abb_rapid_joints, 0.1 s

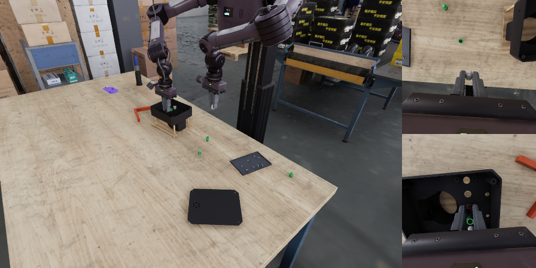R joints 66 35 -101 90 -62 -21 131, 434 -144 848, 4 1 -100, 19 -98 0, 15. L joints 77 29 -109 116 -72 -22 -4, 315 83 924, 0 1 -100, 0 -100 -1, 15. Torso joints 861. Base. Camera 958 787 1394, -52 -65 -55, -78 62 1
T_ROB_R: MoveAbsJ [65.8,34.9,-101.4,90.0,-62.1,-21.2,130.9], vmax, fine, tool0;
T_ROB_R: g_MoveTo 14.5;
T_ROB_L: MoveAbsJ [76.8,29.0,-109.1,116.5,-72.1,-21.9,-3.7], vmax, fine, tool0;
T_ROB_L: g_MoveTo 14.5;
Set_torso [861.4];
Set_base [0.0,0.0,0.0];

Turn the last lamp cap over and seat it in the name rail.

T_ROB_R: MoveAbsJ [65.8,33.8,-101.2,88.1,-62.9,-20.0,130.6], vmax, fine, tool0;
T_ROB_R: g_MoveTo 0.4;
T_ROB_L: MoveAbsJ [76.7,29.0,-109.1,116.4,-72.0,-21.8,-3.8], vmax, fine, tool0;
T_ROB_L: g_MoveTo 0.0;
